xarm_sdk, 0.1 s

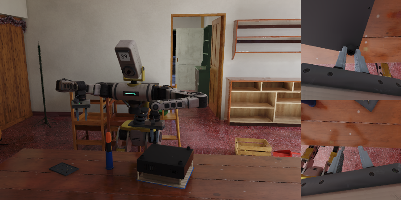R 368 -236 256, 0 0 -100, 43 -90 0, 38. L 346 231 152, 0 1 -100, -9 -100 -1, 20. Base. Camera 1738 593 702, -94 -26 -21, -27 96 -1
right.set_servo_cartesian([368.5, -235.9, 256.4, -179.8, -0.1, 25.2])
right.set_gripper_position(296)
left.set_servo_cartesian([346.1, 230.9, 152.4, -179.6, -0.1, -4.9])
left.set_gripper_position(158)
base.move(0.0, 0.0, 0.0)

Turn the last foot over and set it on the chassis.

right.set_servo_cartesian([368.5, -236.0, 256.4, -179.8, -0.1, 25.2])
left.set_servo_cartesian([345.1, 229.1, 140.4, -179.7, -0.2, -4.9])
left.set_gripper_position(119)
